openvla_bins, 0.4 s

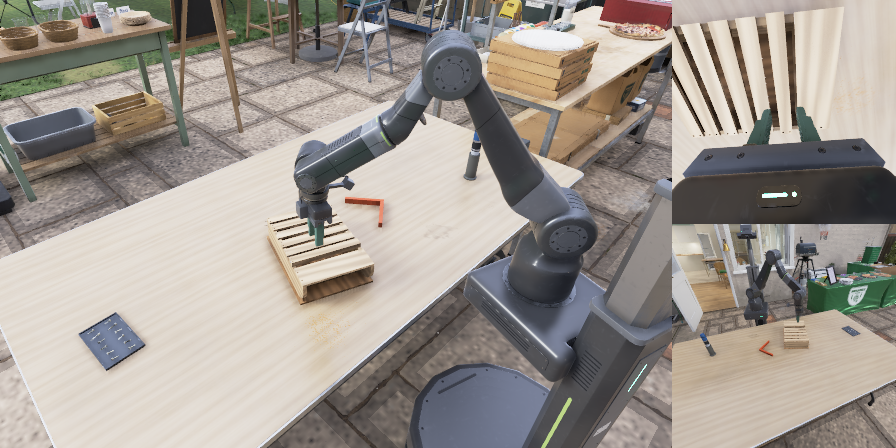R -52 32 1173, 0 79 61, 40 56 -72, 35. Base. Camera 1645, 0 -79 -61

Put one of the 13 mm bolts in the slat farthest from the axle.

128 128 128 128 128 128 82 126 194 128
